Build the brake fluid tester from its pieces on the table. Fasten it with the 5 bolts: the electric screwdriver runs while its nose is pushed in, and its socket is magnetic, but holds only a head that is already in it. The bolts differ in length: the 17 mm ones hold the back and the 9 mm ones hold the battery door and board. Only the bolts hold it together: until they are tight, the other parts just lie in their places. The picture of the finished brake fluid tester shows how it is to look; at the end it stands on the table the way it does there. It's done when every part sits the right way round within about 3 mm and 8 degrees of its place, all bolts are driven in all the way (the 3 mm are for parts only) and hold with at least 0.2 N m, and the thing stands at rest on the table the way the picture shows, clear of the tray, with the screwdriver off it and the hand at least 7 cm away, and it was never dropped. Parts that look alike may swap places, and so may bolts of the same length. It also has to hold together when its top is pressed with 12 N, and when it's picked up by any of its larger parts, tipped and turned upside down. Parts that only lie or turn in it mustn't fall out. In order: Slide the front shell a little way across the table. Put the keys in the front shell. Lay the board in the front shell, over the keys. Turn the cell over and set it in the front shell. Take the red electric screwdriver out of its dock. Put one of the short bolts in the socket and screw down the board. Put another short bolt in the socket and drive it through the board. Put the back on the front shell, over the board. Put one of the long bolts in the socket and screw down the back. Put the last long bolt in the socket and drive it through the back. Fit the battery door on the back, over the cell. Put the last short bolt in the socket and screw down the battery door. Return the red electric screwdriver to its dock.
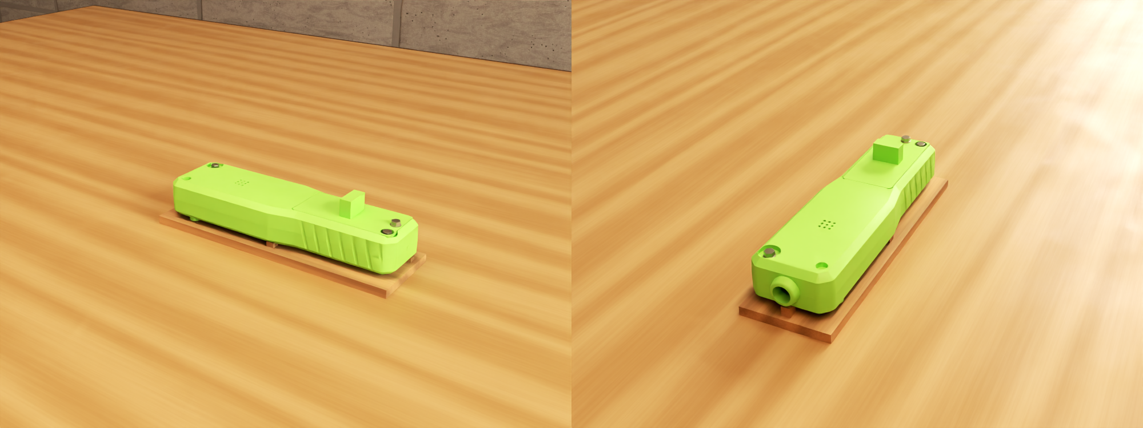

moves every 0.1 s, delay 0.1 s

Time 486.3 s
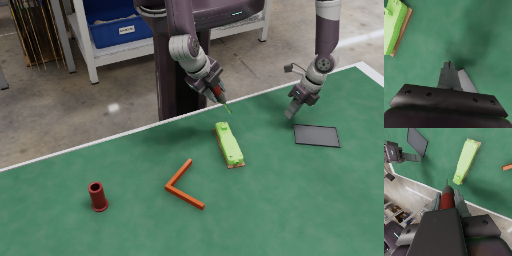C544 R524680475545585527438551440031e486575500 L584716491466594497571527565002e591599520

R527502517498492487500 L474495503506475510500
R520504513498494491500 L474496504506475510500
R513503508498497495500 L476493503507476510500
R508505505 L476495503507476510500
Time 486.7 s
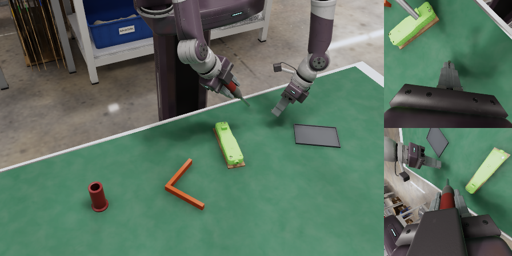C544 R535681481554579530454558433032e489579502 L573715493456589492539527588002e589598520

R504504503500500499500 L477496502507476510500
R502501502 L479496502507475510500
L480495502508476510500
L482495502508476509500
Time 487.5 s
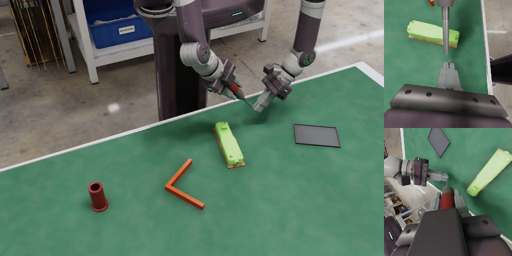C544 R537683482555578530455558432032e490581502 L557712494444579476468506594002e585598520

Re500500499 L495497501503491504500
L497498501502494502500
hold
hold
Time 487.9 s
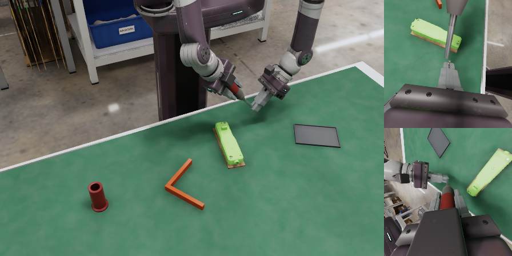C544 R537683482555578530454558432032e491581502 L555711493443577472456500590002e585598519

hold
hold
hold
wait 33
R499500503
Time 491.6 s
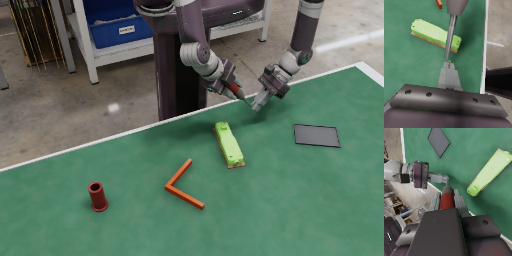C544 R537683482555578530454558432032e491581502 L555711494443577472456500590002e585598519

R498502505
R498504506
R498504506
R499503505
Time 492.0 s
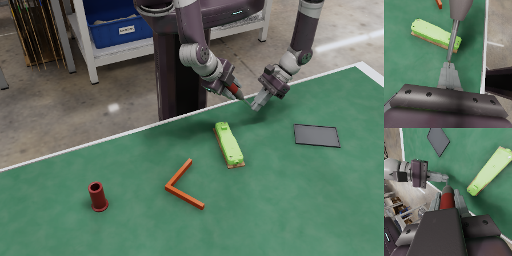C544 R536685484555578530454558432032e490582502 L555711494443577472456500590002e585598519

R500502503
R501501502
R501500502
hold
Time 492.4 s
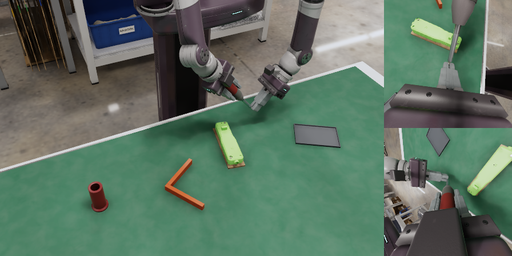C544 R536686485555578530454558432032e491582502 L555711494443578472456500590002e585598519

hold
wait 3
R501500501498496499500
R502501502493490496500
R502502502485480492500
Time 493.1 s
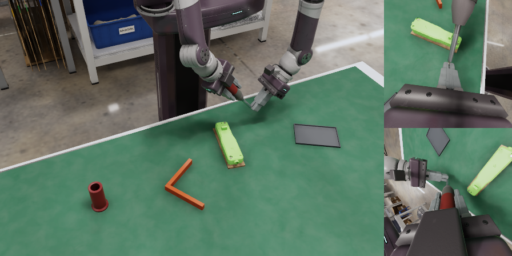C544 R537686485555578530456557431032e491583502 L555711494443578472456500590002e585598519

R501501502476467488500
R500500502470458485500
R501500502467456484500
R501500502468456484500e499503507
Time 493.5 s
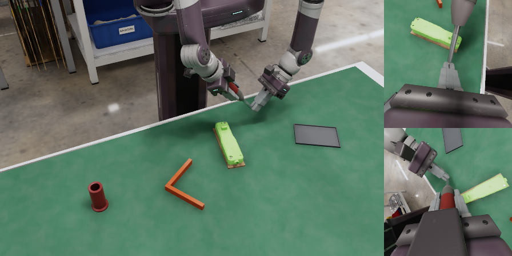C544 R537686484555579529499535406032e490584505 L555711494444578473456500590002e585598519

R501500502468457485500
R500500502477470489500e501499500
R500500502495494498500
R500500502507509504500
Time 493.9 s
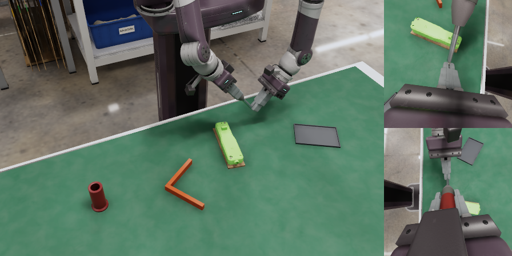C544 R537686485555579526554490416032e489584507 L555711494444578473456500590002e585598519

R500501502506508503500
R500500502502503501500
hold
hold
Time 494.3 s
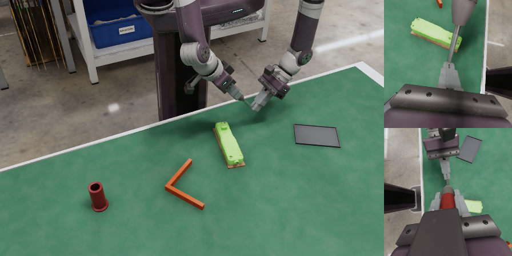C544 R537686484555579527547497412032e490583506 L555711494444578472456500590002e585598519

hold
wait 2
R500500503503504502500
R500501503509512504500
R500502502517523508500
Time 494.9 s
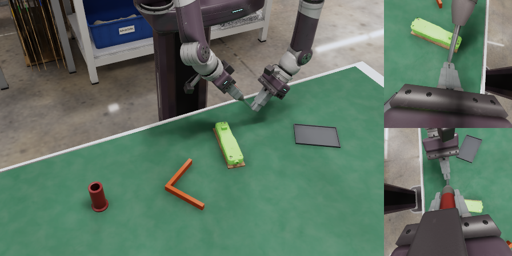C544 R537686484555579526544499410032e490583506 L555711494444578473456500590002e585598519

R500501502526535513500
R500500502531542515500
R501500502532544516500
R501500503532544516500
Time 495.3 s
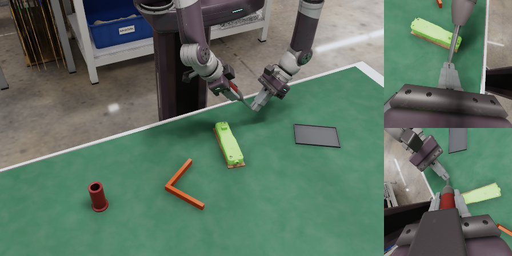C544 R536687484555579528499534406032e491582502 L555711494444578473456500590002e585598519

R500501503532543515500
R500501502519526509500
R500500502501501500500
R501499502492489496500
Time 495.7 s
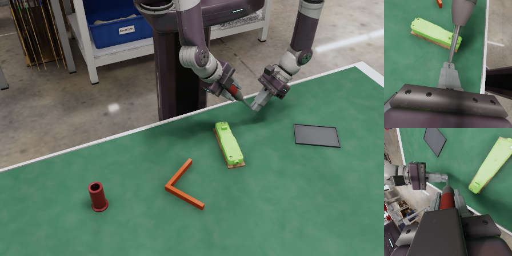C544 R536687485555578530446561441032e492581499 L555711494444578473456500590002e585598519

hold
hold
R500500502
hold
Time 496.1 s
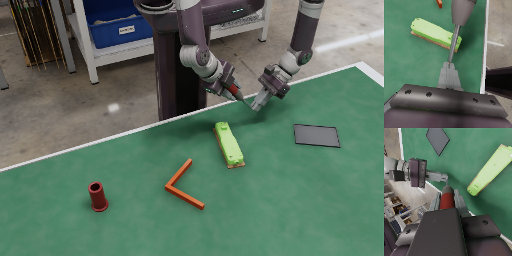C544 R537686485555578530454558432032e492581499 L555711494444578472456500590002e585597519

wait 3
R500499502
R499498501
R499497500
R498495499
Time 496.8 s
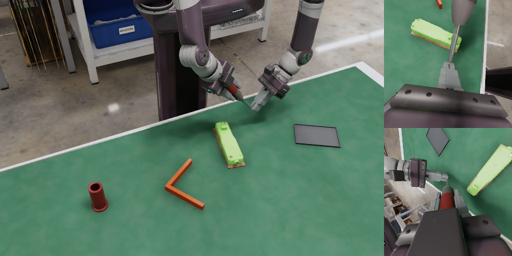C544 R536686484555578530454558432032e492581499 L555711493443578472456500590002e585597519

R499493498
R500493497
R501494497
R501495497
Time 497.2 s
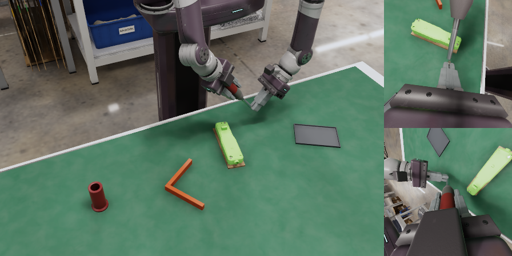C544 R536684483555578530454558432032e491580499 L555711494443577472456500590002e585597519

hold
hold
hold
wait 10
R499500502
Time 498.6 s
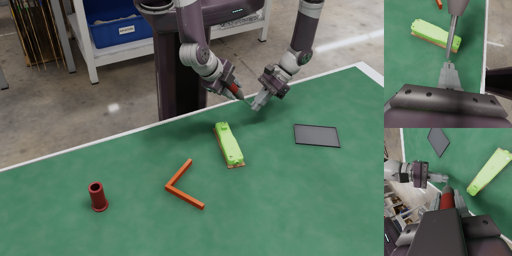C544 R536684482555578530454558432032e491579499 L555711494443577472456500590002e585597519

R498502504
R499503506
R499503506
R500502505
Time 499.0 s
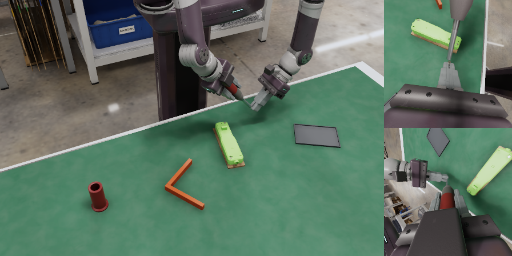C544 R536685484555578530454558433032e491580499 L555711494443577472456500590002e585597519

R501501503
R502501501
hold
hold
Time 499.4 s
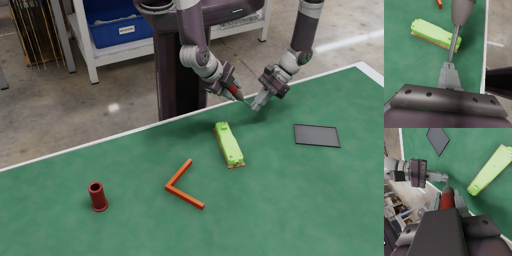C544 R537686484555578530454558433032e492581499 L555711494443578472456500590002e585597519

hold
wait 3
R501500502502503501500
R501501503507510503500
R502502503515521507500
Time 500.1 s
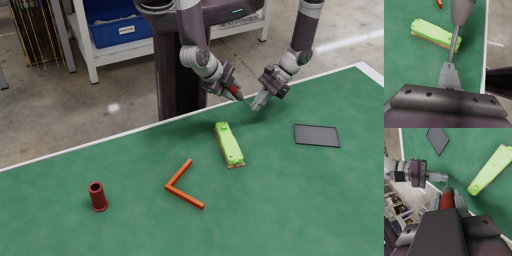C544 R537686484555578530453558434032e492581499 L555711494443578472456500590002e585597519

R501501502524533512500
R501501502530541515500
R501501502532544516500
R500501502532544516500
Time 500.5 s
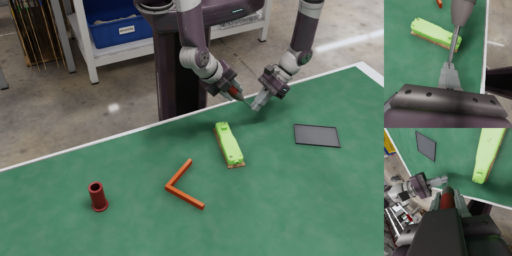C544 R537687485556577531425563480032e493581496 L555711494444578472456500590001e585598519

R500500502531543516500
R500500503522531512500
R500500502504506503500
R500501502493491497500
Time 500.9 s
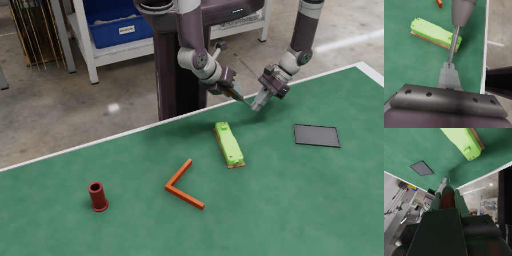C544 R537687485558576530422540548032e493579494 L555711494444578473456500590002e585598519

R500501502494492497500
R500500501
R500500501499499500500
hold
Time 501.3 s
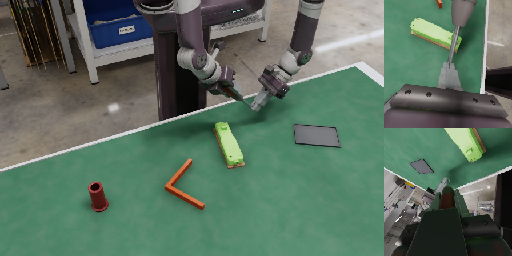C544 R537687485558576531420546539032e493580494 L555711494444578473456500590002e585598519

hold
hold
hold
R501501502496496499500
R501501503491489497500
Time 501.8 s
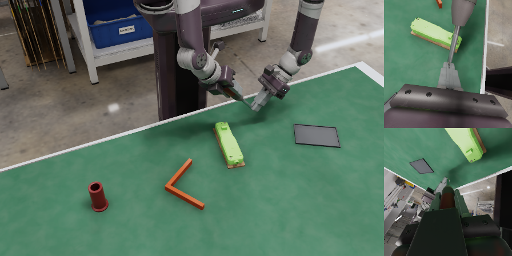C544 R537687485558576531420547537032e493580494 L555711494444578473456500590002e585598519

R500501503483477492500
R500501502474465488500
R500501501469457485500
R500501501467455485500
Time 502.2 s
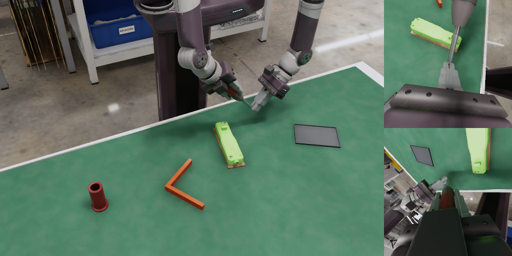C544 R537687485557576530422562490032e492580496 L555711494444578473456500590002e585598519

R500501501467456485500
R501501502468458485500
R501500501481474491500
R500500501499499501500
